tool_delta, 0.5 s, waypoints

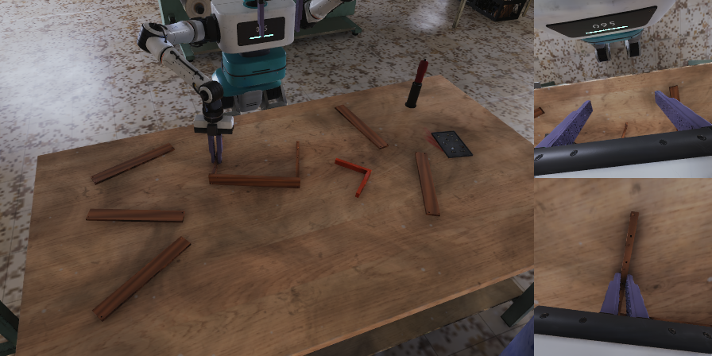R -178 915 1021, -1 99 -14, 100 0 -6, 11. L 49 594 1372, 0 100 0, 94 0 33, 128. Base. Camera 1693, 0 70 71, 100 0 0

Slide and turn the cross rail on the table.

R503491500498500479489 L500500500
